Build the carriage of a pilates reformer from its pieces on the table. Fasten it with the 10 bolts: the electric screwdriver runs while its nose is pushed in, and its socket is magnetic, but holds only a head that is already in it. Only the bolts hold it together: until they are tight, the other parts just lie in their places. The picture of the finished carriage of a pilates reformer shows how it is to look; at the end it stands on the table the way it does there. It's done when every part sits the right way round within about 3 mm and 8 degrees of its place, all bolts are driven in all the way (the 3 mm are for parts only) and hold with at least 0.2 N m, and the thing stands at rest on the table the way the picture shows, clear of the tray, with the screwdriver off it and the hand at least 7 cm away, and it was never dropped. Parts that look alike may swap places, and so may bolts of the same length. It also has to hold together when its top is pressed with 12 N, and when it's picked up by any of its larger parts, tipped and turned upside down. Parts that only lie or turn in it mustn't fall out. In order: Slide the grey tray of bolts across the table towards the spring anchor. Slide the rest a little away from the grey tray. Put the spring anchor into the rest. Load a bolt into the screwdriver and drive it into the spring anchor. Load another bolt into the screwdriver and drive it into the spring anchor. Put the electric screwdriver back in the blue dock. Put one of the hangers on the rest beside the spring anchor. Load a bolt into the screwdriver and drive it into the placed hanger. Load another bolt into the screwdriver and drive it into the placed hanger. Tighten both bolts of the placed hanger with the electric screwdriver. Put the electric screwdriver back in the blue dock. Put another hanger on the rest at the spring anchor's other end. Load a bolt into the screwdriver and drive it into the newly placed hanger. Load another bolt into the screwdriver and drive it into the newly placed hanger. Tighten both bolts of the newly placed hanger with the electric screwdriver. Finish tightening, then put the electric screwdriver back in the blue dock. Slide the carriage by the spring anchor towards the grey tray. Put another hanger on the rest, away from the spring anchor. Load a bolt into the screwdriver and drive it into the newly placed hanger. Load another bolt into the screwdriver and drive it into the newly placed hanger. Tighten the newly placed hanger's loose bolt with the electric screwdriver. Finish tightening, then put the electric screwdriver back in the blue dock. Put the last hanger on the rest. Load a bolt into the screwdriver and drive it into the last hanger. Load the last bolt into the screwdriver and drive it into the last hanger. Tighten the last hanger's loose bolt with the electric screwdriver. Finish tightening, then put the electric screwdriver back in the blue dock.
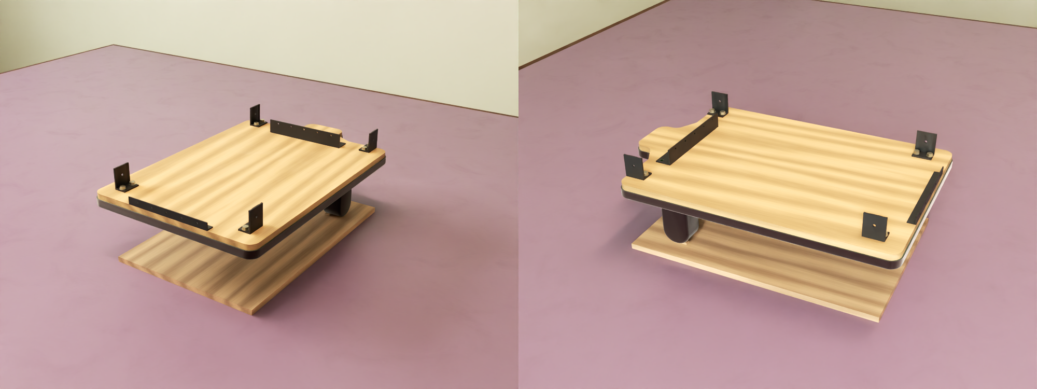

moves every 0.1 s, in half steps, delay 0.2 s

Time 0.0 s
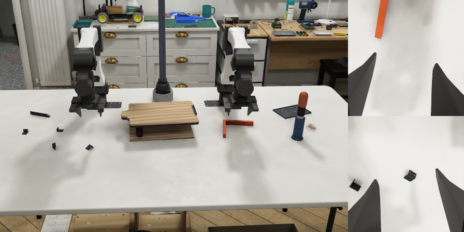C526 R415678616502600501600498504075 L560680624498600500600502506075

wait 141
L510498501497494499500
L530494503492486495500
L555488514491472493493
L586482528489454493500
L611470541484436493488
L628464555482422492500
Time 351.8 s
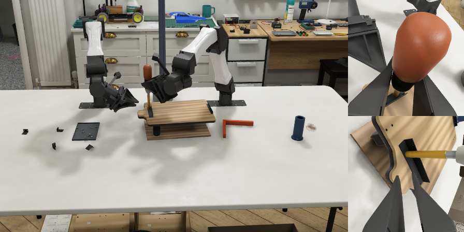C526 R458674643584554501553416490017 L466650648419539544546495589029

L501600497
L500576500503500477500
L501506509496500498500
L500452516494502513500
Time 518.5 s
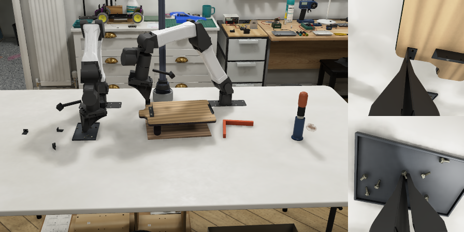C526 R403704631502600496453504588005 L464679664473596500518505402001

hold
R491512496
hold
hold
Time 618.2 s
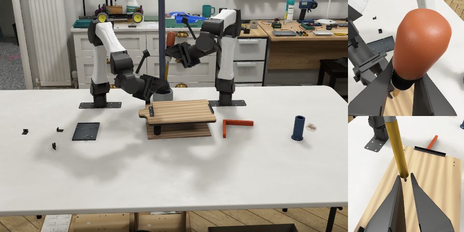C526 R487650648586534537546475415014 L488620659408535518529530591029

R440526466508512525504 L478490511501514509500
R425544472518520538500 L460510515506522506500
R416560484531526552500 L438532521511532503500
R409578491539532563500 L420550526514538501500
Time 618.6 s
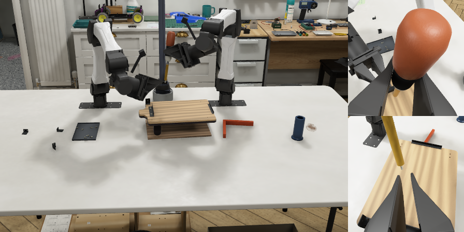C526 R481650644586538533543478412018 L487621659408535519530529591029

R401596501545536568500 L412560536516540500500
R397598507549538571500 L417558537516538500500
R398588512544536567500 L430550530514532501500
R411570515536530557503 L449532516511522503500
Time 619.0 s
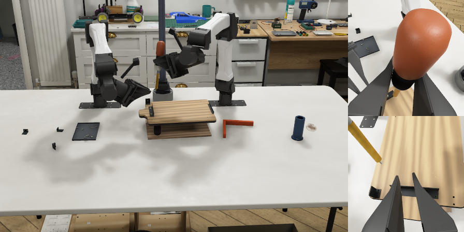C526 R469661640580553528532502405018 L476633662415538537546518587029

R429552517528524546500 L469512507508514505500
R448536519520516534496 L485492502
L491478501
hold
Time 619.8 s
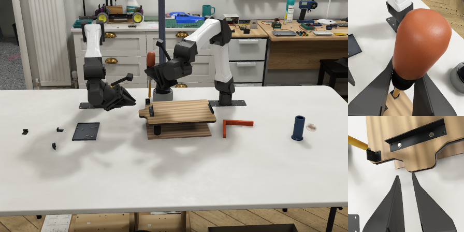C526 R456673641566570528512527404017 L468643665421539548555510583029

hold
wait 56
R493494511499502503500
R495486512490498494500 L496478500505502509500
R498478520477492488500 L497480499507502508500
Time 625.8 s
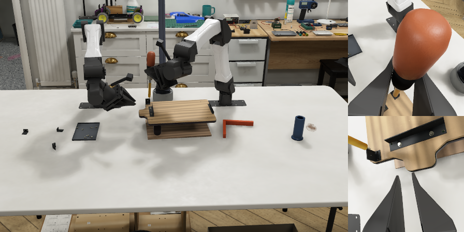C526 R456673641566570528511528405017 L468643665421539548555510583029

R496472537464484482500
R490468554448476475500 L496480498509500507500
R487468573436468471500
R484472586425462468500 L495482499510500506500
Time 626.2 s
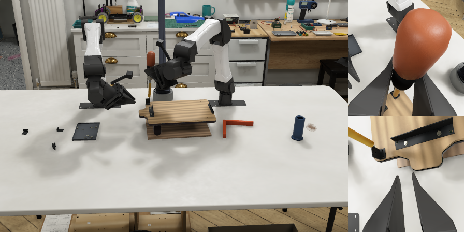C526 R455671645567569525517519403017 L468643665421539548555510583029

R484482595419458469500 L493490497512500505500
R485492597414456469500 L491496493514500503500
R488502589416456473500 L490504492514500503500
R488508574424460478500 L489508490515500502500
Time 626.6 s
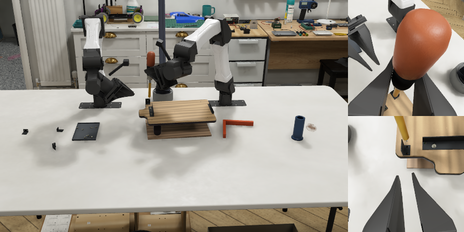C526 R452668659572567516533487407017 L468643664421539548555508583029

R490510554438468481500 L489508490
R491508536451476485500 L490504492514502503500
R495506519 L491500493
L491496493
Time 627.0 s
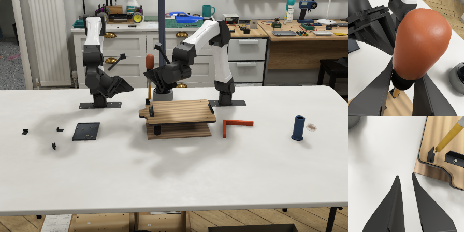C526 R451670669575566509544461419017 L467646663422539549555505583029

hold
hold
L495478499
hold
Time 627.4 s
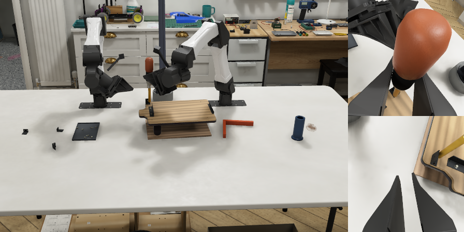C526 R450670671576565507547453425017 L467648663423539550555502584029

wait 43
L496474500
L499460505503502512500
L502444508500502516500
L503440510
L504440511499502517500
L504438511
hold
L504438511500502519500
L504438511501500518500
L504436511
L504436511503500517500
hold
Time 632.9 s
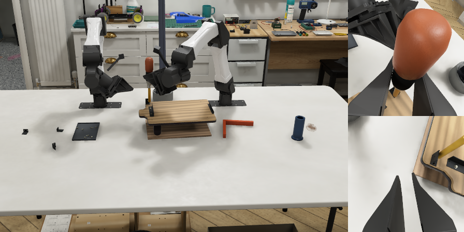C526 R450670671576564507547453425017 L467648663423539550555502584029

hold
hold
hold
hold
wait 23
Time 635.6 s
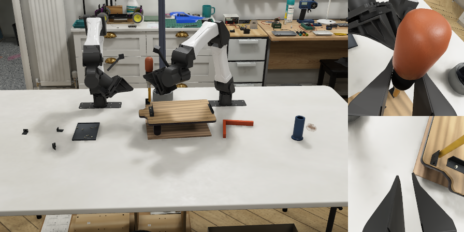C526 R450670671576564507547453425017 L467648663422539550554501584029

hold
hold
hold
hold
hold
hold
hold
hold
hold
hold
hold
hold
hold
hold
hold
L502450508503502517500
L499466503505502516500
L497470502506502515500
L496470500
hold
hold
hold
L497470499
L497470499508502514500
L497472499
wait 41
L497472499
L497470499
L497470499506502515500
hold
L498470501
L497470502
L496472500
L496476500508502514500
L496480498
L495482496510502513500
L495484496
L493486497
L493484497509502511500
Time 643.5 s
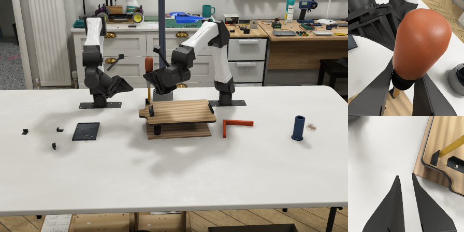C526 R450670671576564507547453425017 L467647662422538550554500584029

hold
hold
hold
hold
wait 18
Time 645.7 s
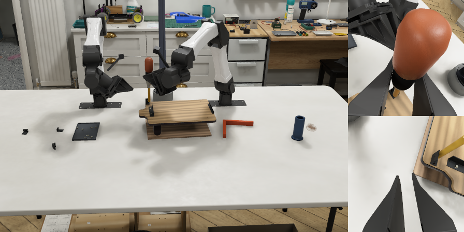C526 R450670671576564507547453425017 L466648662422538551554499584029

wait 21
L496482498506502510500
L496486498502502508500
hold
L496486498501502506500
L496488498
hold
L496490498
L496492498
L495492496503500505500
L495494496
hold
hold
L495496496
hold
hold
hold
hold
hold
hold
hold
hold
hold
hold
hold
hold
hold
hold
hold
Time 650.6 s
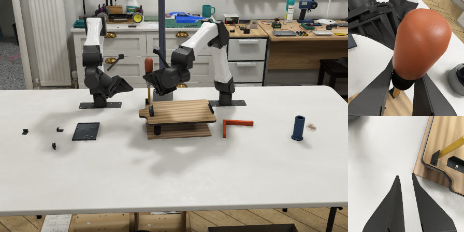C526 R450670671576564507547453425017 L466648662423538551554499584029

hold
hold
hold
hold
hold
hold
hold
hold
hold
hold
hold
hold
hold
hold
hold
hold
hold
hold
hold
hold
hold
hold
hold
hold
hold
hold
hold
hold
hold
hold
L495494496
L495490496
L496486498501502506500
hold
hold
L497488495
hold
L495490496
L495492496
L495492496503500505500
L495494496
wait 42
L495492496
L496488498
L496486498502502508500
hold
L497486499501502506500
hold
L496488498
L496490498
L495492496503500505500
L497494495
hold
L495496496
hold
hold
hold
hold
hold
hold
hold
hold
hold
hold
hold
hold
hold
hold
hold
hold
hold
hold
hold
hold
hold
hold
hold
hold
hold
hold
hold
hold
hold
hold
hold
hold
hold
hold
hold
hold
hold
hold
hold
L498490497
L501474502500500507500
L501458506497500511500
L502454508495500512500
L502452508
L505452509
L505450509494500513500
L506448510
L506444510
L507442512492500514500
hold
hold
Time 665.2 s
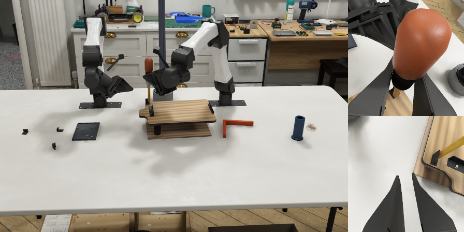C526 R450671671576564507547453425017 L466648662422538550554500584029

hold
hold
hold
L504454507496500509500
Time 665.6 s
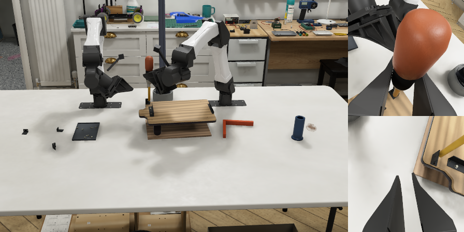C526 R450671671576564507547453425017 L467646663422538550554501584029

hold
hold
hold
hold
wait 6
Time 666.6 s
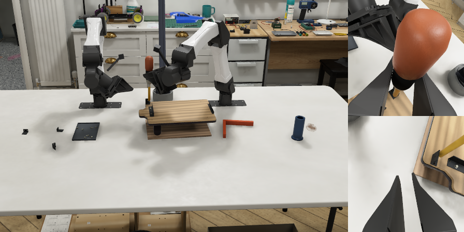C526 R450671671576564507547453425017 L467646663422538550554501584029

hold
hold
hold
hold
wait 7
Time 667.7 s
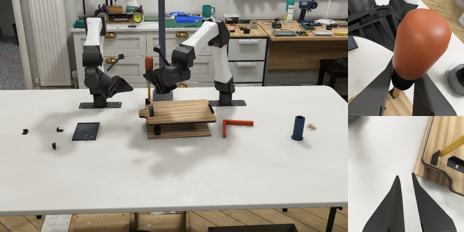C526 R450671671576564507547453425017 L467646663422538550554501584029

hold
hold
hold
hold
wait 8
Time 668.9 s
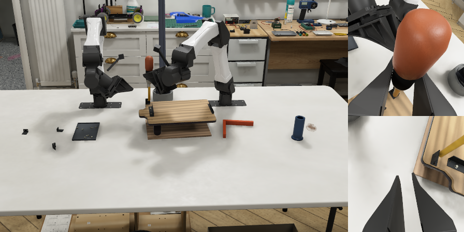C526 R450671671576564507547453425017 L467646663422538550554501584029

hold
hold
hold
hold
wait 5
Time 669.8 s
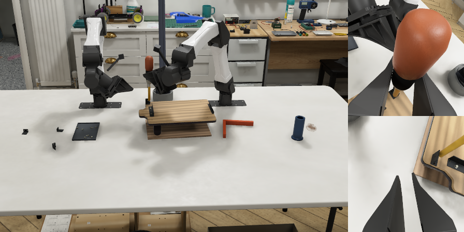C526 R450671671576564507547453425017 L467646663422538550554501584029

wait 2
L503462505499500510500
L498478501501500506500
L497486499503500505500
L496488498505500504500
L496488498
hold
L495488496507498503500
L495492496
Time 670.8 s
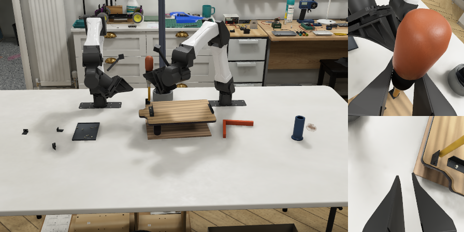C526 R450671671576564507547453425017 L467647663422538550554501584029

L496494493
L496496493507500503500
L494498494
hold
L495496496
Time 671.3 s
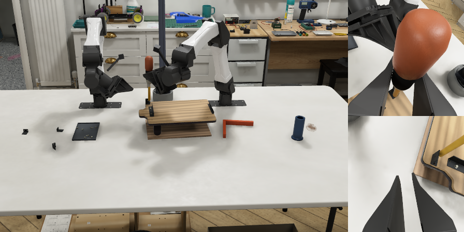C526 R450671671576564507547453425017 L467647662422538550554500584029

hold
hold
hold
hold
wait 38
